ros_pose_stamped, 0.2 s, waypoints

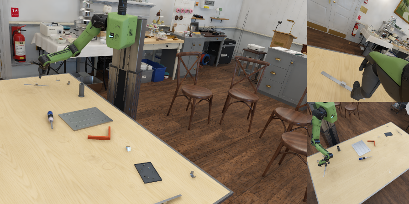R 316 -527 836, 1 -20 -98, -77 -63 12, 21, tips 16 22 107, 17 73 108, 6 44 74, -10 40 66. Base. Camera 1850 1052 1657, -85 -33 -40, -42 90 15
pose: {position: {x: 0.3157, y: -0.5265, z: 0.8360}, orientation: {x: 0.902, y: -0.420, z: 0.047, w: 0.088}}
gripper: {position: 0.0215}
thumb: {thumb_x: 0.0165, thumb_y: 0.0217, thumb_z: 0.1067}
index: {index_x: 0.0167, index_y: 0.0726, index_z: 0.1075}
middle: {middle_x: 0.0061, middle_y: 0.0437, middle_z: 0.0740}
ring: {ring_x: -0.0100, ring_y: 0.0403, ring_z: 0.0658}
base: {forward: 0.0000, left: 0.0000, turn_left: 0.000}

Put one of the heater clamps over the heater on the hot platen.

pose: {position: {x: 0.3162, y: -0.5264, z: 0.8141}, orientation: {x: 0.902, y: -0.419, z: 0.047, w: 0.092}}
gripper: {position: 0.0216}
thumb: {thumb_x: 0.0164, thumb_y: 0.0214, thumb_z: 0.1068}
index: {index_x: 0.0165, index_y: 0.0724, index_z: 0.1080}
middle: {middle_x: 0.0061, middle_y: 0.0438, middle_z: 0.0743}
ring: {ring_x: -0.0100, ring_y: 0.0403, ring_z: 0.0659}
